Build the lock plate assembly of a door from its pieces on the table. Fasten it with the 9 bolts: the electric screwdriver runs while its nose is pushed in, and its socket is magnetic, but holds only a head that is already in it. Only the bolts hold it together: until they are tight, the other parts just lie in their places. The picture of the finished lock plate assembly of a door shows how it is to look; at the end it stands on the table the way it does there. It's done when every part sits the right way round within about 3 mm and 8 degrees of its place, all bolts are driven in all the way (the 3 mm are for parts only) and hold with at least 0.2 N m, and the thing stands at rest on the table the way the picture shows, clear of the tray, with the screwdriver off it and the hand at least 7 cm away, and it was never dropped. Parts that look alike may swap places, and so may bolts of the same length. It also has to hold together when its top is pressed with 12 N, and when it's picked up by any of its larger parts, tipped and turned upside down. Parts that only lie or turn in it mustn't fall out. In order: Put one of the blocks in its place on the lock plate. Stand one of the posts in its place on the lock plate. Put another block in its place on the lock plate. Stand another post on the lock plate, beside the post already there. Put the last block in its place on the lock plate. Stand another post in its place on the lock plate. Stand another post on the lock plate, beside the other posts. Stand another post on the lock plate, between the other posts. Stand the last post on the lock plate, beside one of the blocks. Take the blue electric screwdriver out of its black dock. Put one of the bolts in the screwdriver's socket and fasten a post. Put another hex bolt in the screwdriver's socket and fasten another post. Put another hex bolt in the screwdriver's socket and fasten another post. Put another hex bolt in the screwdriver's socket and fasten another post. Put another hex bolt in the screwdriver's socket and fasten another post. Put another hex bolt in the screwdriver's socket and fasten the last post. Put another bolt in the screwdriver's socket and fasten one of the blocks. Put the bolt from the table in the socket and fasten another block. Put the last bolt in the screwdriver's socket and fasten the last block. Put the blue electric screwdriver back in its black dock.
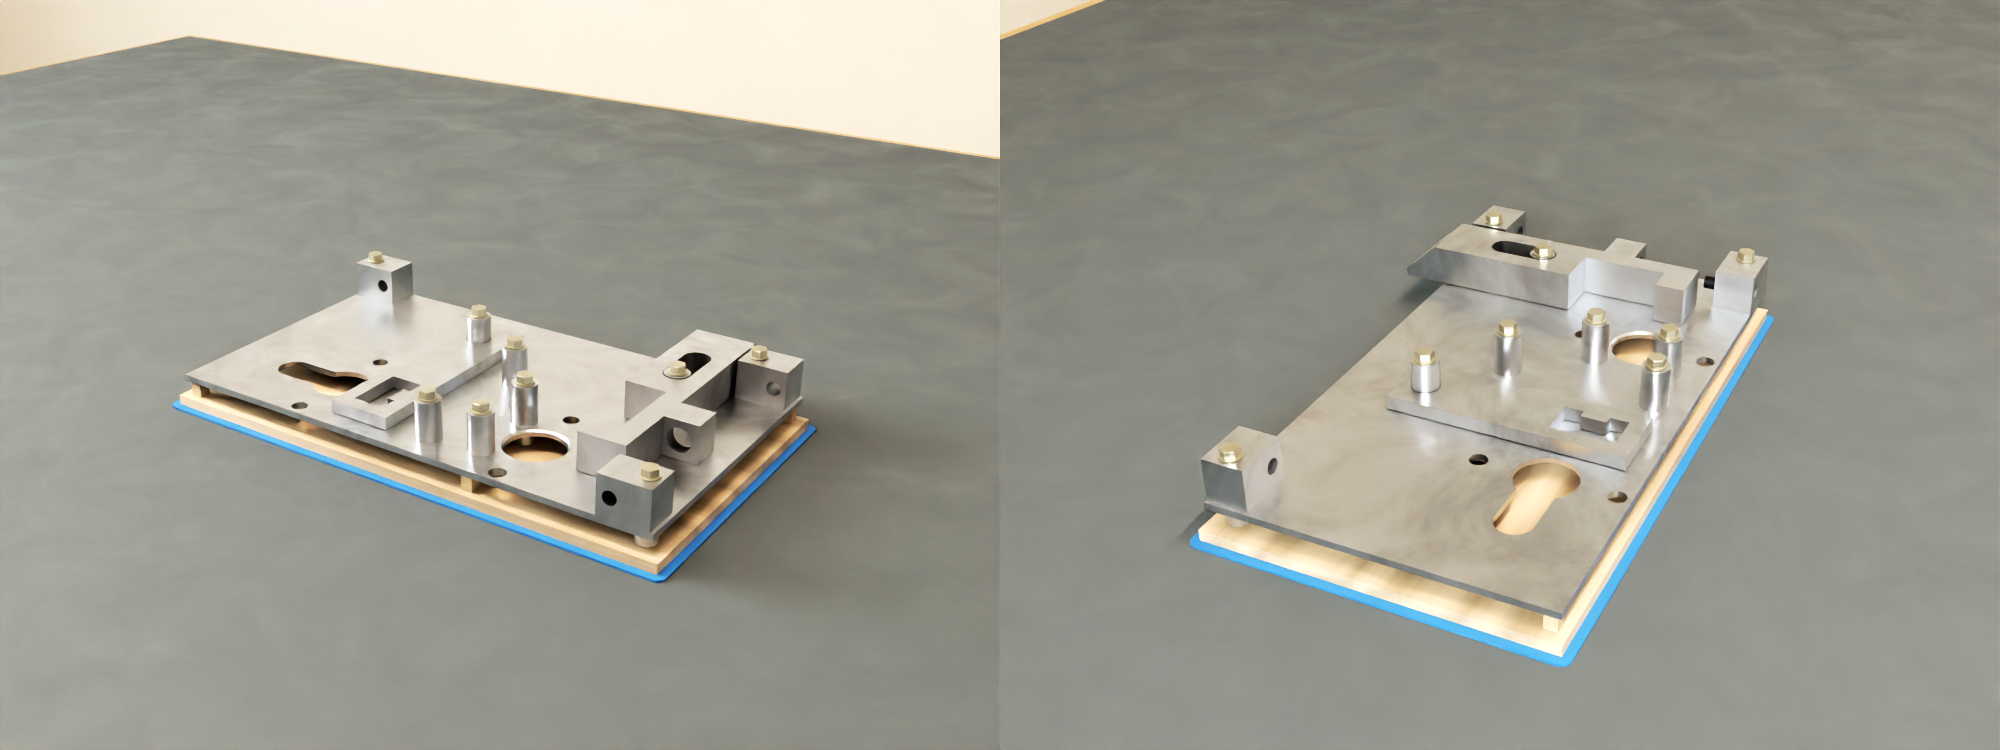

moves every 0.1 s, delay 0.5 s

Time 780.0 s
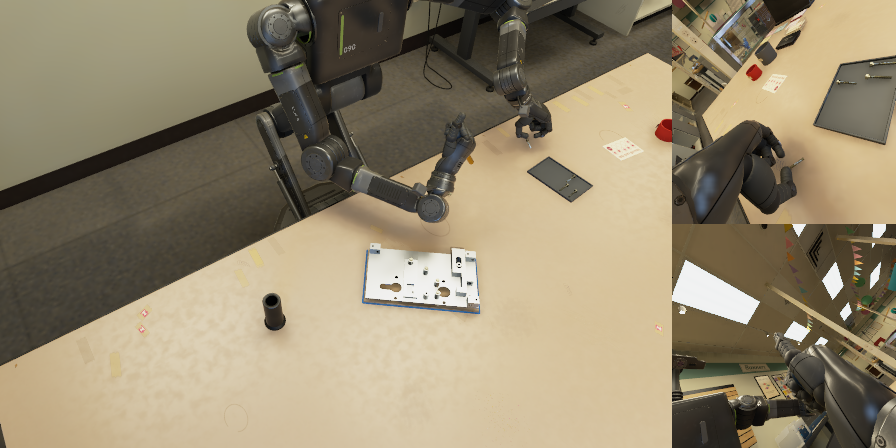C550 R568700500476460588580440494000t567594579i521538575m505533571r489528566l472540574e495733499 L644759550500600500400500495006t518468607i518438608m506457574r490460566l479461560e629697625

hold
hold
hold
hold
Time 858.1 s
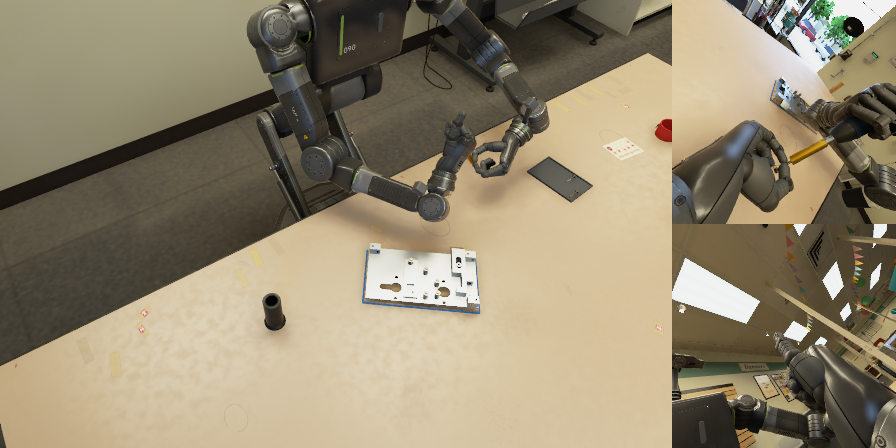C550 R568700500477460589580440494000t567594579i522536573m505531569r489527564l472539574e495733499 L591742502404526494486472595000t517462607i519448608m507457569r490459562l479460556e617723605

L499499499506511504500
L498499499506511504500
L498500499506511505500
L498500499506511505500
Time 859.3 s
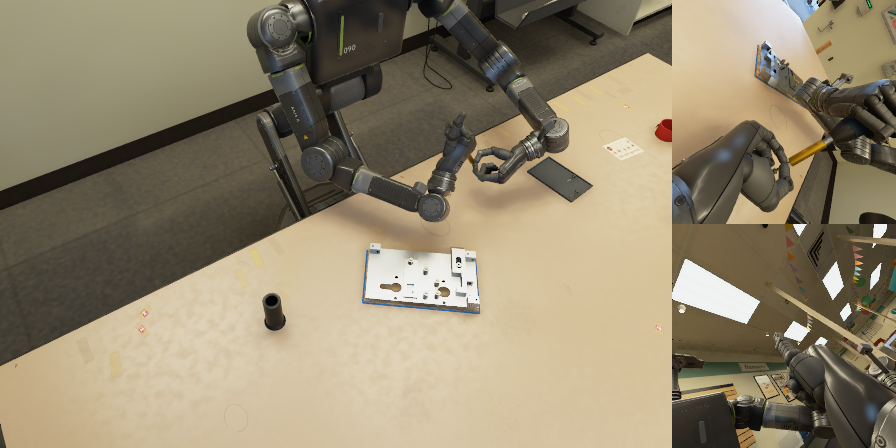C550 R568700500477460589580440494000t567594579i522536573m505531569r489527564l472539574e495733499 L591741502405513529521456588000t517462607i519448608m507457569r490459562l479460556e619721585

hold
hold
hold
hold
hold
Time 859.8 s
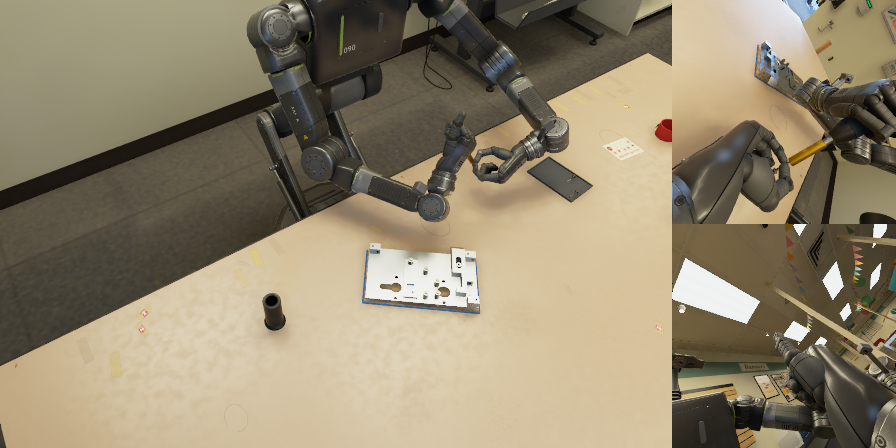C550 R568700500477460589580440494000t567594579i522536573m505531569r489527564l472539574e495733499 L591741502405514529520456588000t517462607i519448608m507457569r490459562l479460556e619721585

hold
hold
hold
hold
hold
Lt501498499
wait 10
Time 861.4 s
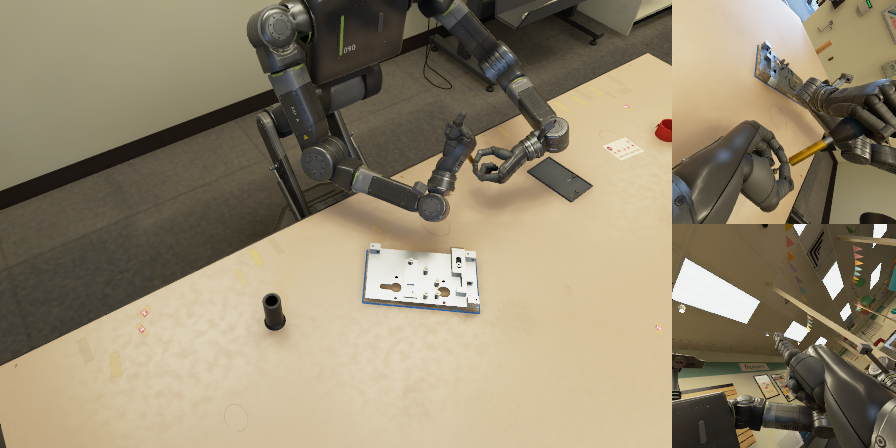C550 R568700500477460589580440494000t567594579i522536573m505531569r489527564l472539574e495733499 L591741502405514529520456588000t517462607i519448608m507457569r490459562l479460556e619721585

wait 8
Li500502499
hold
hold
hold
hold
L499500501
L500502501
L501503501
L500503502
L501504503
L502505503t500498499
L502505503
L501505503
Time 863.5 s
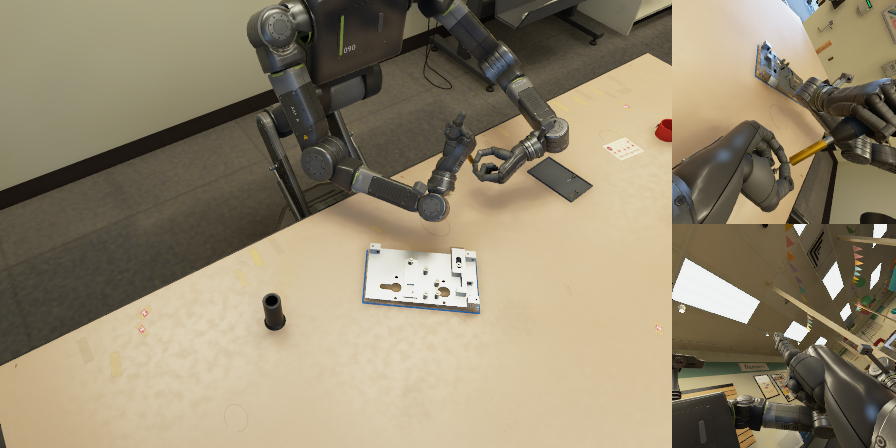C550 R568700500477460589580440494000t567594579i522536573m505531569r489527564l472539574e495733499 L591742503405514529520457588000t518462606i519448608m507457569r490459562l479460556e618721585

L501503502
hold
hold
hold
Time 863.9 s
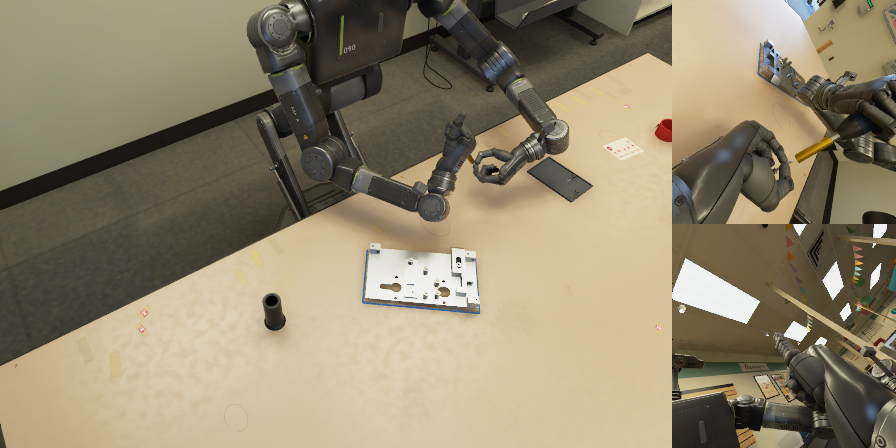C550 R568700500477460589580440494000t567594579i522536573m505531569r489527564l472539574e495733499 L592744503405514529520457588000t518462606i519448608m507457569r490459562l479460556e618721585

hold
hold
hold
hold
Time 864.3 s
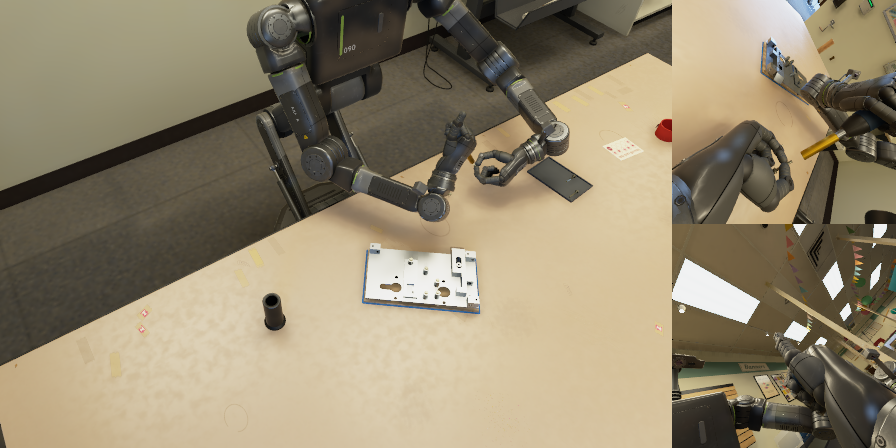C550 R568700500477460589580440494000t567594579i522536573m505531569r489527564l472539574e495733499 L593746504405514529520456588000t518462606i519448608m507457569r490459562l479460556e618721585

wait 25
Li501503498
hold
hold
L502499504499499498500
L508499509498497496500
L515498515496494492500
L519497519495491489500
L521497522495489487500
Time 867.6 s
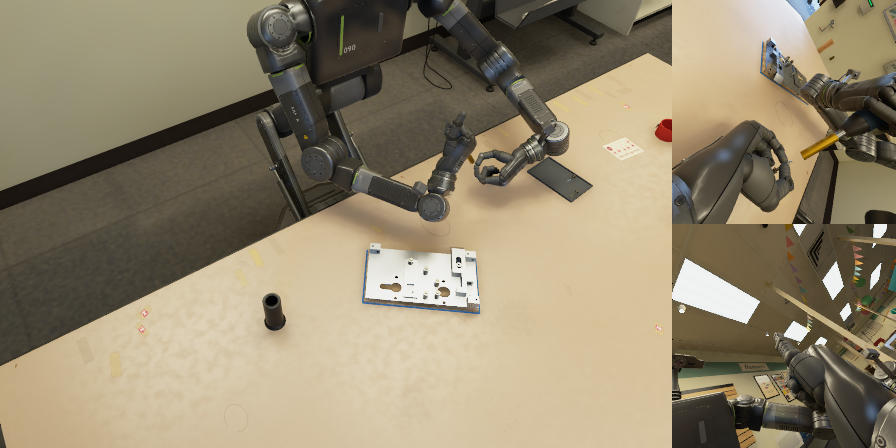C550 R568700500477460589580440494000t567594579i522536573m505531569r489527564l472539574e495733499 L593746504405514529520456588000t518462606i520448608m507457569r490459562l479460556e618721585

L520498522495489487500e509486543
L518498520496489486500
L516497519497489486500
L515497517498489486500
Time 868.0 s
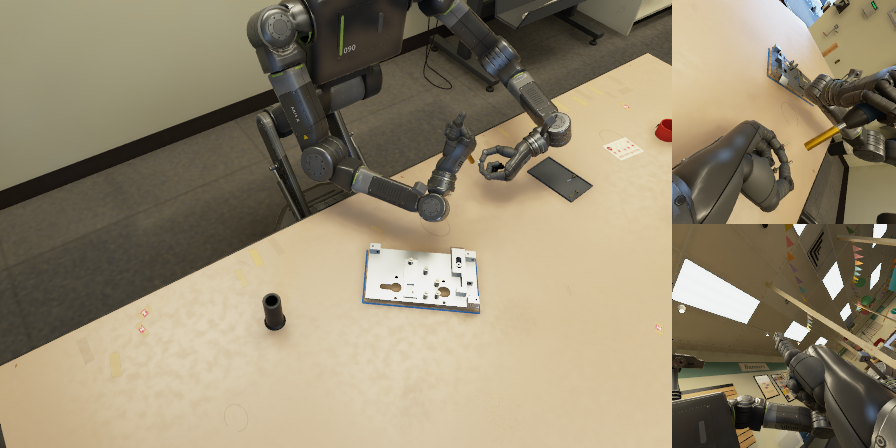C550 R568700500477460589580440494000t567594579i522536573m505531569r489527564l472539574e495733499 L599746509405525520509459591000t518462606i520448608m507457569r490459562l479460556e621720596

L514498516498488485500
L512498514499488485500
L511498513500488485500
L511498512501488486500
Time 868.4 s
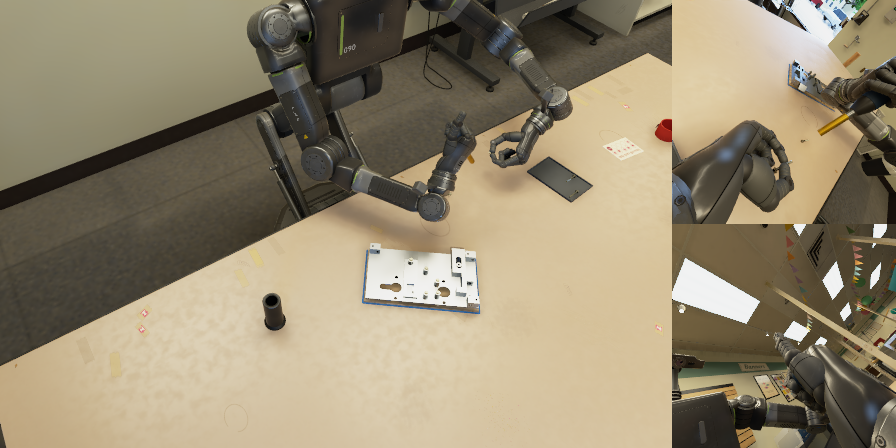C550 R568700500477460589580440494000t567594579i522536573m505531569r489527564l472539574e495733499 L606746516409542505489465593000t518462606i520448608m507457569r490459562l479460556e624715609

L510499512502488486500
L509499512503488486500
L508499512504488486500
L507499511505487487500
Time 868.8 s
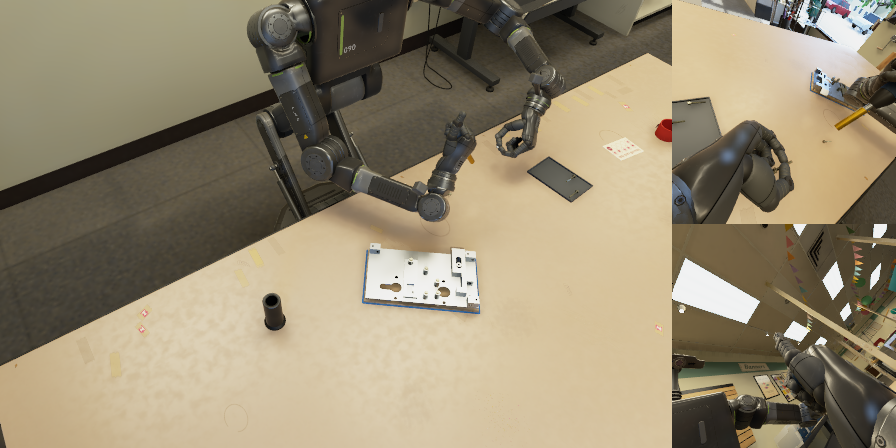C550 R568700500477460589580440494000t567594579i522536573m505531569r489527564l472539574e495733499 L614746523423563488463472589000t518462606i520448608m507457569r490459562l479460556e626703627

L507500510505487487500
L507501509506488487500
L507501508507487487500
L507501508507487488500i500502499
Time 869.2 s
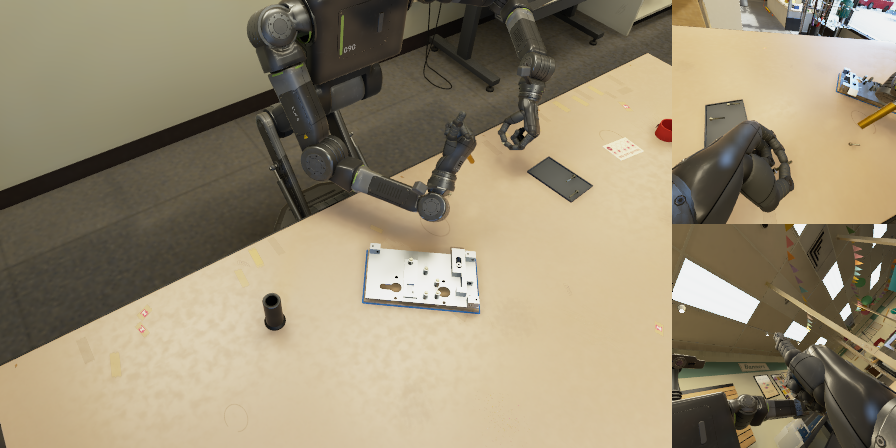C550 R568700500477460589580440494000t567594579i522536573m505531569r489527564l472539574e495733499 L618747527438576479446478581000t518462606i520448608m507457569r490459562l479460556e627694633

L507502508507487489500
L506503507508487489500
L506503506509487489500
L505503506510487490500
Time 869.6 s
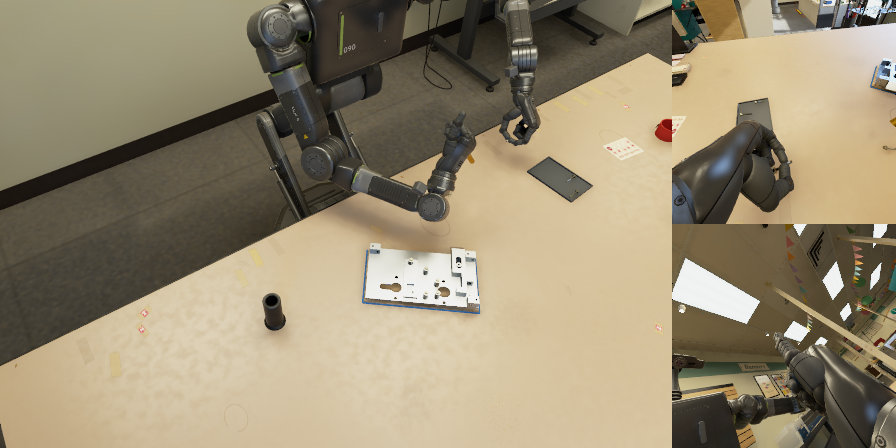C550 R568700500477460589580440494000t567594579i522536573m505531569r489527564l472539574e495733499 L622748531460589476426484566000t518462606i520449608m507457569r490459562l479460556e627688637

L504504506511486491500
L504506505511486491500
L503509504511487492500
L502513503510489493500
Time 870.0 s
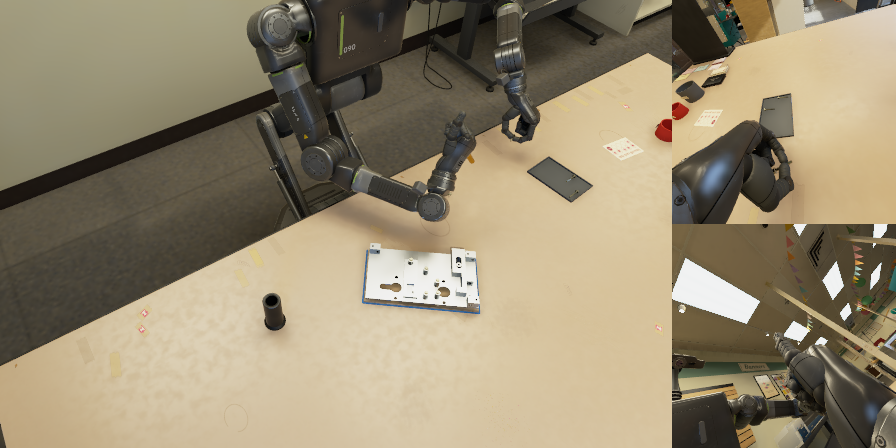C550 R568700500477460589580440494000t567594579i522536573m505531569r489527564l472539574e495733499 L626749534477595480415490551000t517462606i519448608m507457569r490459562l479460556e626693636

L501518502508491495500
L500519501505495497500
L499517501
L498510500501499499500
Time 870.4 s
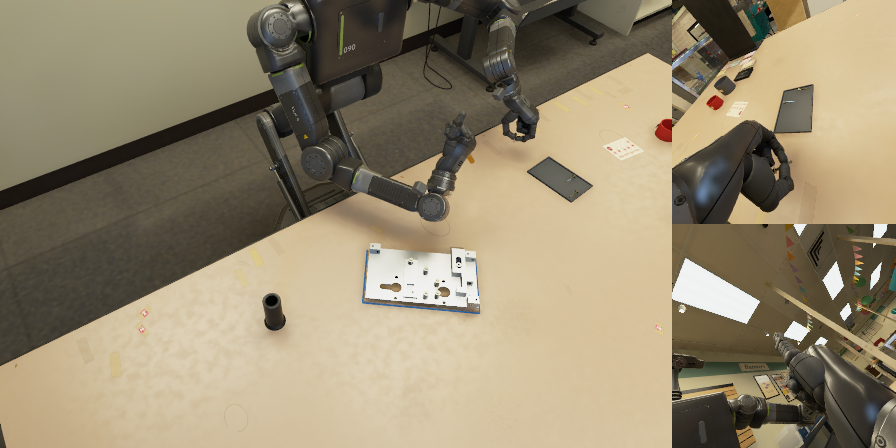C550 R568700500477460589580440494000t567594579i522536573m505531569r489527564l472539574e495733499 L629752537494600492405496530000t517462606i519449608m507457569r490459562l479460556e623708626

L498504500
hold
L499499500
hold
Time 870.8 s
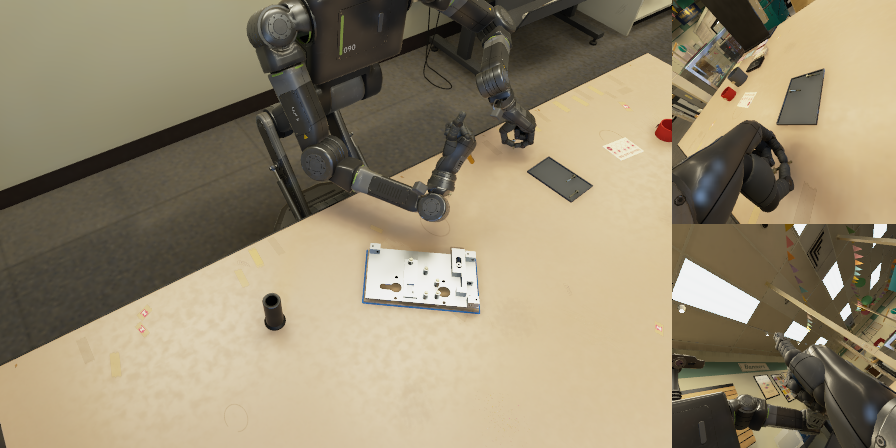C550 R568700500477460589580440494000t567594579i522536573m505531569r489527564l472539574e495733499 L630760538499600500402499521000t517462606i519449608m507457569r490459562l479460556e621715621

hold
L499500500
L499503500500501500500
L499505500
L500505500
L499504500499500500500i500501499
L499502500t500499500i500501500
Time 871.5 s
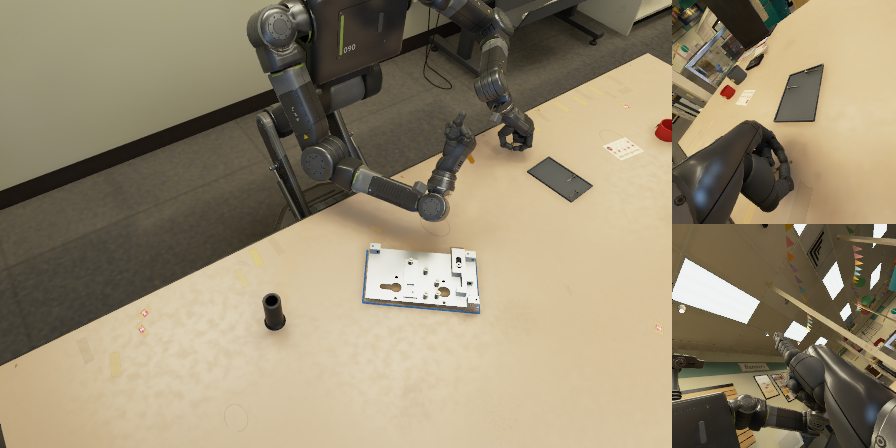C550 R568700500477460589580440494000t567594579i522536573m505531569r489527564l472539574e495733499 L630761538500600500402500521000t517462606i519449608m507457569r490459562l479460556e620715621

Lt500501500i500499500
Lt500502500i500498500
Lt500503500i500497500
Lt500506500i499492500m500500502r500500501l500500501
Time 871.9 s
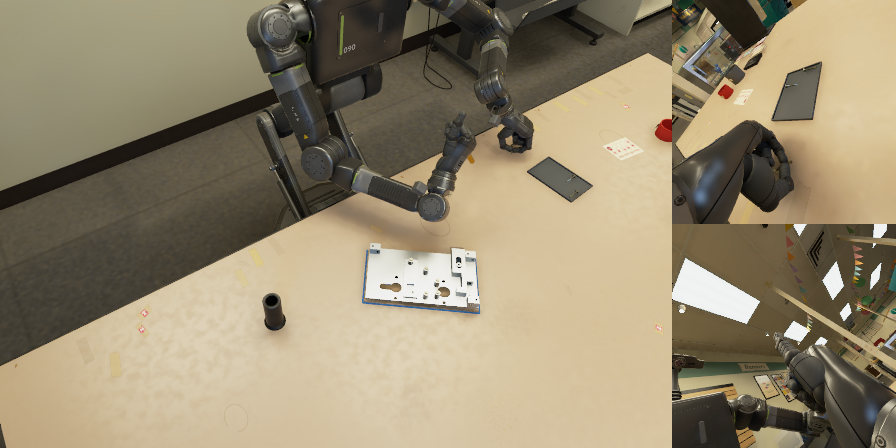C550 R568700500477460589580440494000t567594579i522536573m505531569r489527564l472539574e495733499 L630764538499600500402499522000t517462606i519449608m507457569r490459562l479460556e620716621

Lt500506501i499492500r500500502l500500502
Lt500502500m500500504r500501503
Lr500500502
Lr500500502l500501501
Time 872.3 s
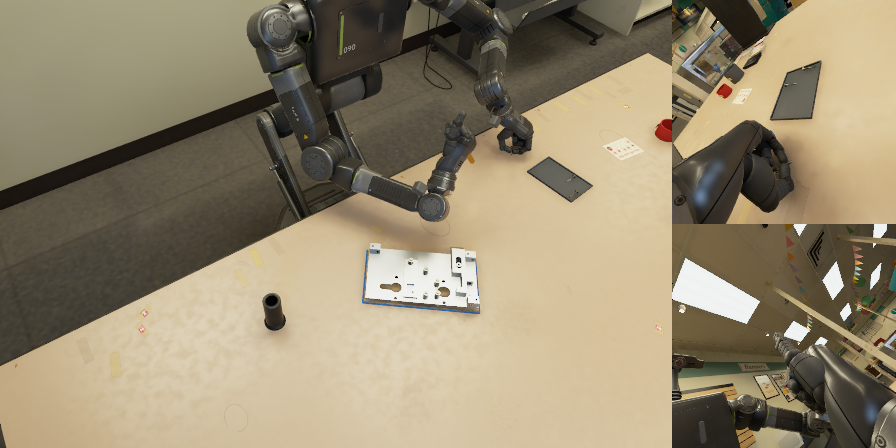C550 R568700500477460589580440494000t567594579i522536573m505531569r489527564l472539574e495733499 L630764538499600500402499522000t517463606i519447608m507457569r490459562l479460556e619716621

L499497500r500500501
L499493500
L499489501l500500501e505493500
L500486504
